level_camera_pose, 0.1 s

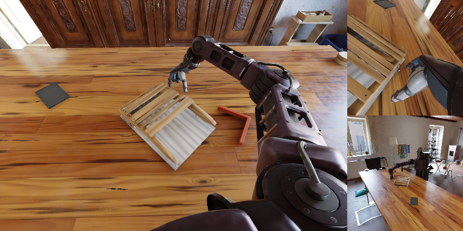R 15 455 493, -1 94 -33, -76 20 62, 52, tips 13 -5 105, 13 83 105, 5 36 62, -8 34 56, -18 32 50. Base. Head -24 53. Camera 504, 0 80 60, 100 0 0
R504614373499594467424520562052t500500500i500500500m500500500r500500500l500500500 B500500500 E500500

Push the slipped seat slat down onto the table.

R503614373t500499500m500500501r500500501l500500501
